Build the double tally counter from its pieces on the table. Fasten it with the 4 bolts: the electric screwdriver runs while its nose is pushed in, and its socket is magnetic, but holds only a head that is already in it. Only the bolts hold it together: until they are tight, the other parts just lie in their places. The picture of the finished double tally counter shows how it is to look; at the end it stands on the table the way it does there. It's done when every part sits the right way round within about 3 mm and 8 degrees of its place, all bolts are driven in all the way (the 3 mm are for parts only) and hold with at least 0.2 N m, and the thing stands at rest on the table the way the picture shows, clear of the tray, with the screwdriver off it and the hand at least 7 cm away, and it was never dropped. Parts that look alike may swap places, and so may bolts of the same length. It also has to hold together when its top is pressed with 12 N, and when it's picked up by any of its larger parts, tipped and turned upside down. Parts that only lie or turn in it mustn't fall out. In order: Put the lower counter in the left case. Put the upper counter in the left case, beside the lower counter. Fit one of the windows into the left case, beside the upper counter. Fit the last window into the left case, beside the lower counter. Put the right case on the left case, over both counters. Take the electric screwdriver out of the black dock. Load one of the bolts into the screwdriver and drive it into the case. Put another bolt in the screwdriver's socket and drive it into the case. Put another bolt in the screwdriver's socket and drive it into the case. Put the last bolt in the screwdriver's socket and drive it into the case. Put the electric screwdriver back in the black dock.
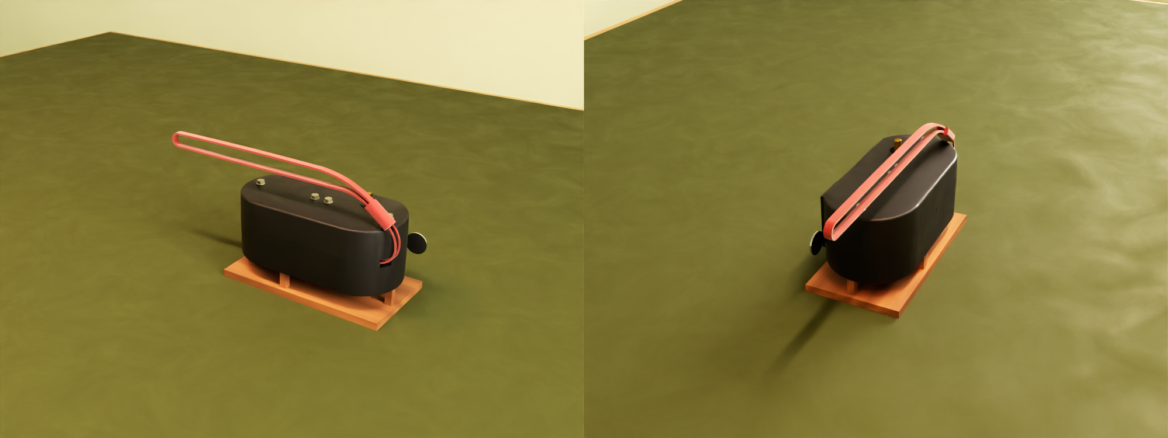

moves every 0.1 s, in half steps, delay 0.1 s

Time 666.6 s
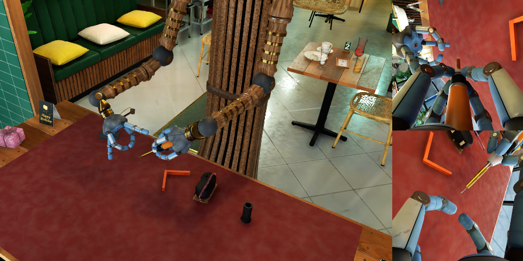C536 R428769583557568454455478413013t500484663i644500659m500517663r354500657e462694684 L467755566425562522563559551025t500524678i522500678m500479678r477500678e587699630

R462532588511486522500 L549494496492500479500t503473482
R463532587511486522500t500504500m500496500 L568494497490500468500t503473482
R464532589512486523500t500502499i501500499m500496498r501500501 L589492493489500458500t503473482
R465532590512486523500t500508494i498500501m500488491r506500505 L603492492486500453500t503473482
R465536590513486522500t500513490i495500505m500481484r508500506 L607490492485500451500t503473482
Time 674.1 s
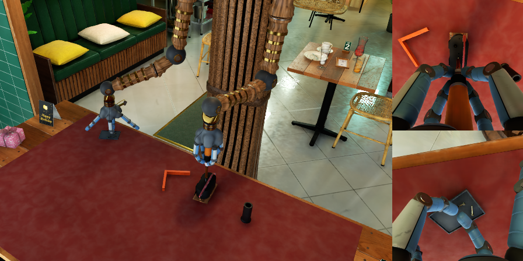C536 R386812673500600500511500401006t500487663i645500659m500512663r354500657e478699700 L522763560499600499591501542025t500524678i522500679m500479678r477500678e591700639

L504500500t503473482
Lt503473482
L505498501t503473482
L504498502t503473482
L503502501t503473482
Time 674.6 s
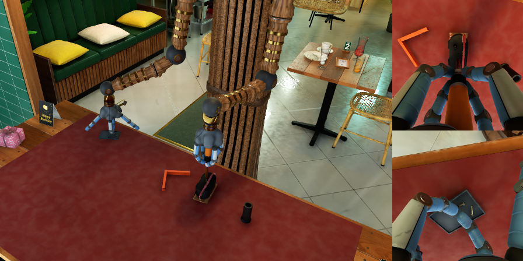C536 R386812673500600500511500401006t500487663i645500659m500512663r354500657e478699700 L523764560499600499591501542025t500524678i522500679m500479678r477500678e591700639

Lt503473482
L503502501t503473482
L501500502t503473482
Lt503473482
L503498501t503473482
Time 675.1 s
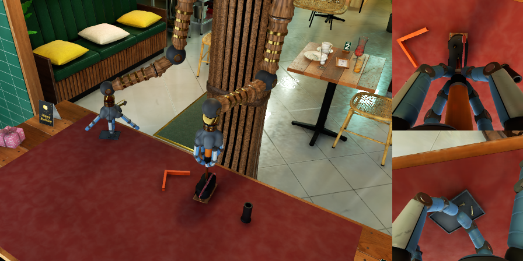C536 R386812673500600500511500401006t500487663i645500659m500512663r354500657e478699700 L523765560500600499591501542025t500524678i522500679m500479678r477500678e591700640

L504500500t503473482
L504502500t503473482
L503502501t503473482
L501502502t503473482
L501502502t503473482
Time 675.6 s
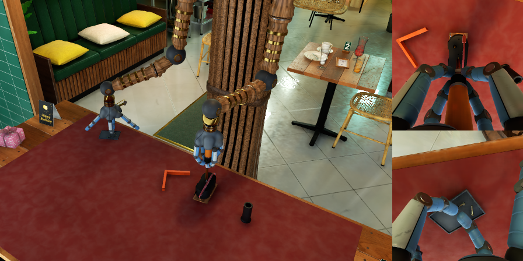C536 R386812673500600500511500401006t500487663i645500659m500512663r354500657e478699700 L523766560500600499591501542025t500524678i522500679m500479678r477500678e591700640

L504502502t503473482
L504504502t503473482m498541468
L503506501t503473482
L503506498t503473482
L503506498t503473482
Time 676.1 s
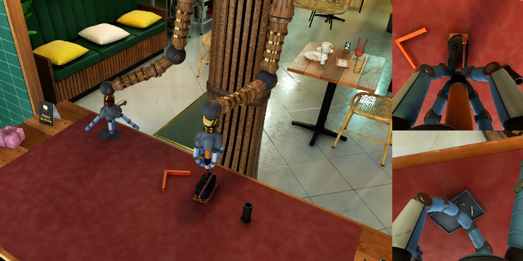C536 R386812673500600500511500401006t500487663i645500659m500512663r354500657e478699700 L523768560500600499591501542025t500524678i522500678m500479678r477500678e592700640

Lt503473482
Lt503473482
Lt503473482
Lt503473482
Lt503473482
Lt503473482
Lt503473482i470498482
Lt503473482
Lt503473482m499540469
Lt503473482
Lt503473482
Lt503473482
Lt503473482
L503502501t503473482
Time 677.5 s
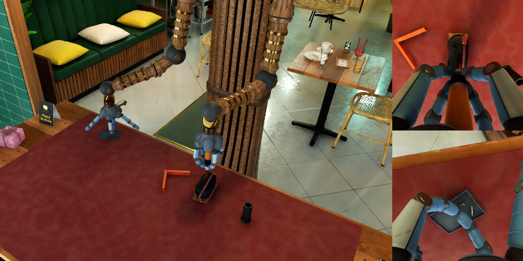C536 R386812673500600500511500401006t500487663i645500659m500512663r354500657e478699701 L523769560499600499591501542025t500524678i522500678m500479678r477500678e591700640

L503508501t503473482
L503510501t503473482
L503514501t503473482
L503514501t503473482
L504514502t503473482
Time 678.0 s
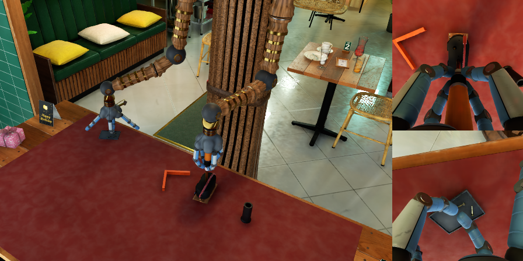C536 R386812673500600500511500401006t500487663i645500659m500512663r354500657e478699700 L523770560500600499591501542025t500524677i522500678m500480678r477500678e591699639

L504518502t503473482r531501480
L504520502t500476485i466500475m500536475r535500475
Lt500476486r535500476
L505522504
hold
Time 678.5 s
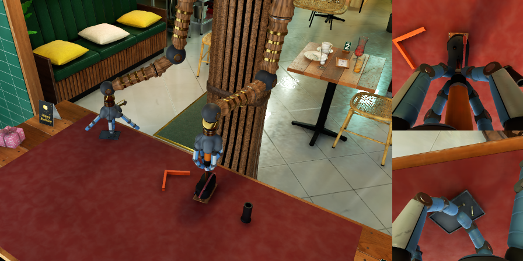C536 R386812673500600500511500401006t500487663i645500659m500512663r354500657e478699700 L522771559499600499591501542025t500524677i522501678m501480677r478500678e591699639

hold
hold
L507522503
hold
hold
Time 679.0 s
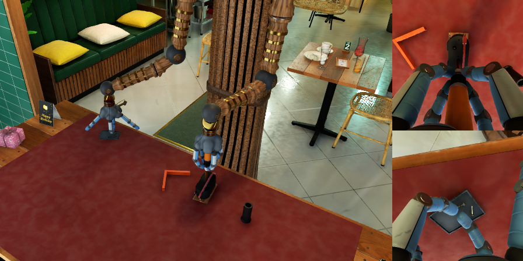C536 R386812673500600500511500401006t500487663i645500659m500512663r354500657e478699700 L522771559499600499591501542025t500524677i522501678m501480677r478500678e591699639

Li466499476
hold
hold
hold
hold
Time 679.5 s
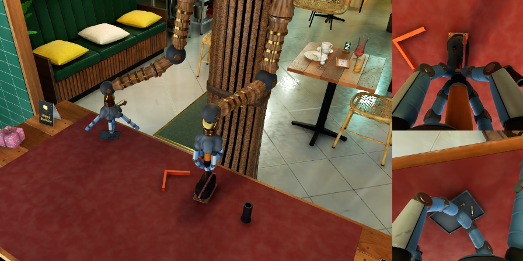C536 R386812673500600500511500401006t500487663i645500659m500512663r354500657e478699700 L523771559499600499591501542025t500524677i522501678m501480677r478500678e591699638

hold
hold
hold
hold
hold
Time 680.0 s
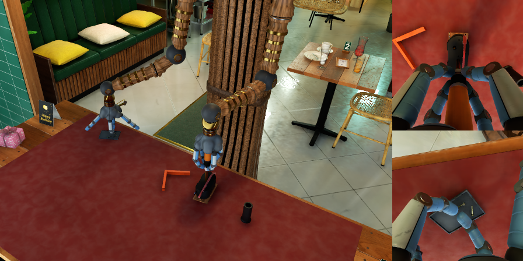C536 R386812673500600500511500401006t500487663i645500659m500512663r354500657e478699700 L523771559499600499591501542025t500524677i522501678m501480677r478500678e591699638

hold
hold
hold
hold
L505524504
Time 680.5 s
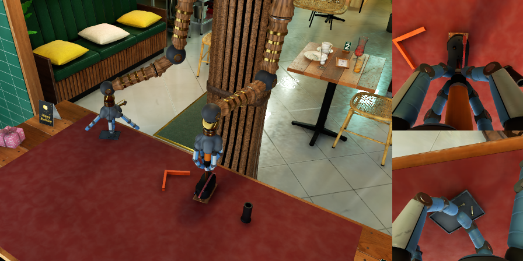C536 R386812673500600500511500401006t500487663i645500659m500512663r354500657e478699700 L523771559499600499591501542025t500524677i522501678m501480677r478500678e591699638

hold
L506522506
hold
hold
hold
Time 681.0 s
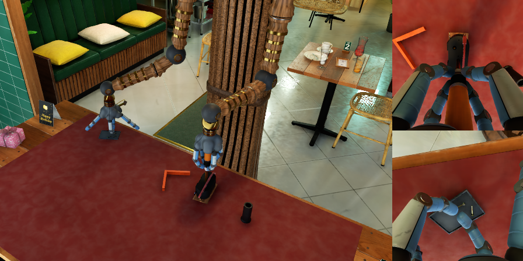C536 R386812673500600500511500401006t500487663i645500659m500512663r354500657e478699700 L522771559499600499591501542025t500524677i522501678m501480677r478500678e591699639

hold
L505524504
hold
hold
hold
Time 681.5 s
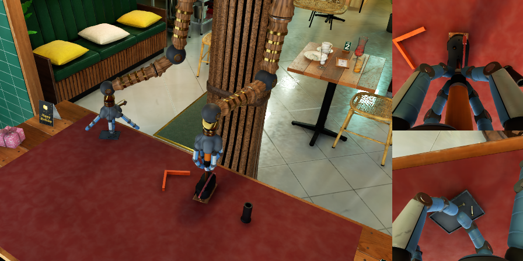C536 R386812673500600500511500401006t500487663i645500659m500512663r354500657e478699700 L522771559499600499591501542025t500524677i522501678m501480677r478500678e591699638

L506522506
hold
hold
L507524503
hold
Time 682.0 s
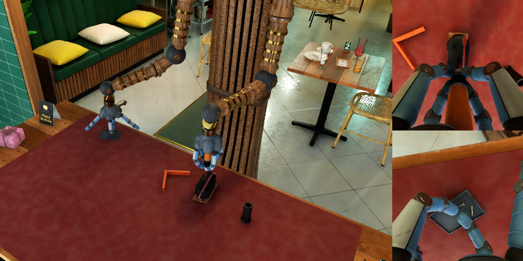C536 R386812673500600500511500401006t500487663i645500659m500512663r354500657e478699700 L522771559499600499591501542025t500524677i522501678m501480677r478500678e591699639

hold
hold
L506522506
hold
L505524504
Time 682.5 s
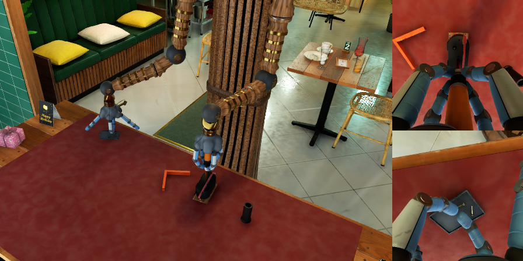C536 R386812673500600500511500401006t500487663i645500659m500512663r354500657e478699700 L522771559499600499591501542025t500524677i522501678m501480677r478499678e591699638

hold
hold
hold
L506522506
hold
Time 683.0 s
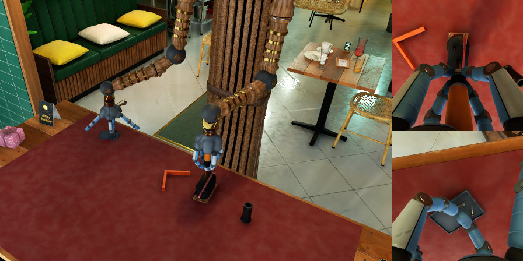C536 R386812673500600500511500401006t500487663i645500659m500512663r354500657e478699700 L522771559500600499591501542025t500524677i522501678m501480677r478500678e591699638

hold
L505524504
hold
hold
hold
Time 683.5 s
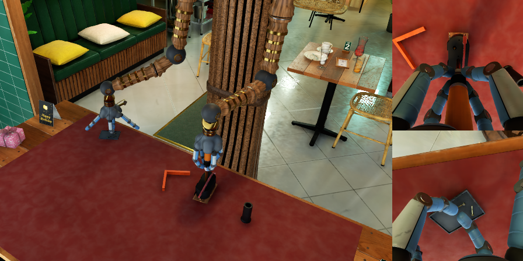C536 R386812673500600500511500401006t500487663i645500659m500512663r354500657e478699700 L522771559500600499591501542025t500524677i522501678m501480677r478499678e591699638

hold
L506522506
hold
hold
hold
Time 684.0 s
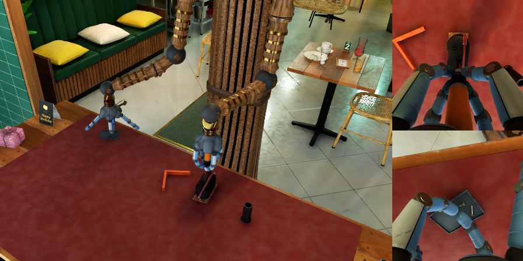C536 R386812673500600500511500401006t500487663i645500659m500512663r354500657e478699700 L522771559500600499591501542025t500524677i522501678m501480677r478499678e591699639

hold
L507524503
hold
hold
hold
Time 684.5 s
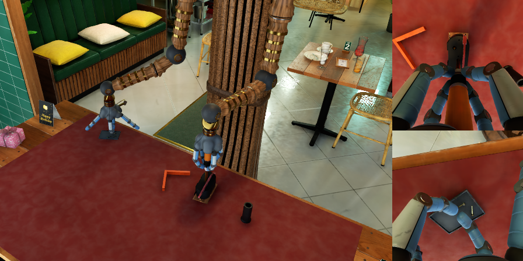C536 R386812673500600500511500401006t500487663i645500659m500512663r354500657e478699700 L522771559499600499591501542025t500524677i522501678m501480677r478499677e591699638

L506524506
hold
hold
hold
hold
